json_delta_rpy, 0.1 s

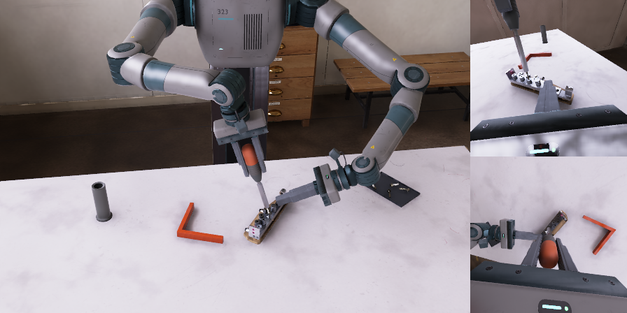R 689 27 200, -4 27 -96, 3 -96 -27, 35. L 631 108 42, 2 -92 -39, -100 -2 0, 0. Base. Camera 1829 -33 1032, -82 1 -57, 1 100 -1

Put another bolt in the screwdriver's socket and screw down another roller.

{"right": {"position": {"x": -0.3, "y": 3.4, "z": 1.0}, "rotation": {"roll": -1.3, "pitch": -0.5, "yaw": 0.3}, "grip": 0.20}}
